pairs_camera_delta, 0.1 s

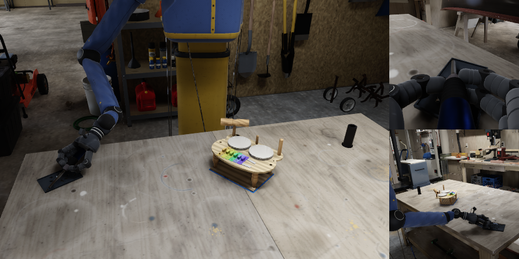R -508 156 1250, -45 71 -53, -88 -25 42, 13, tips 0 -21 158, 15 15 159, -15 15 159. Base. Camera 793, 0 -87 -50

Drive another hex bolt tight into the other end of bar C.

position x=-1 y=+1 z=+0 rotation rx=+0.1 ry=+0.0 rz=-0.1 grip=-13 thumb thumb_x=+0 thumb_y=+16 thumb_z=-8 index index_x=+0 index_y=-13 index_z=-6 middle middle_x=+0 middle_y=-14 middle_z=-8 | base forward=+0 left=+0 turn_left=+0.0
